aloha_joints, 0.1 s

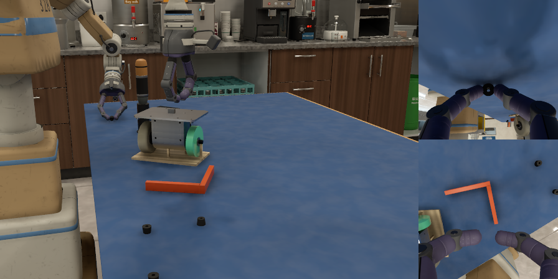R joints 117 35 -123 114 -66 12 -64, 362 -266 957, -1 0 -100, -64 -77 1, 15, tips 0 -16 130, 0 16 131. L joints 69 62 -125 59 -38 58 -93, 265 444 777, -11 -67 -74, 99 -17 0, 11, tips 0 15 146, 0 -13 147. Torso joints 526. Base. Camera 166 -1175 1139, 26 93 -27, 96 -27 0
[1.209, 1.089, -2.184, 1.027, -0.672, 1.016, -1.630, 0.09, 0.000, 0.015, 0.146, 0.000, -0.013, 0.147, 2.039, 0.607, -2.145, 1.993, -1.147, 0.217, -1.125, 0.12, 0.000, -0.016, 0.130, 0.000, 0.016, 0.131, 0.526, 0.000, 0.000, 0.000]

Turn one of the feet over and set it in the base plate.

[1.175, 1.060, -2.190, 0.965, -0.648, 1.087, -1.638, 0.00, 0.000, 0.012, 0.145, 0.000, -0.008, 0.145, 2.039, 0.607, -2.145, 1.993, -1.147, 0.217, -1.125, 0.12, 0.000, -0.015, 0.130, 0.000, 0.015, 0.130, 0.526, 0.000, 0.000, 0.000]
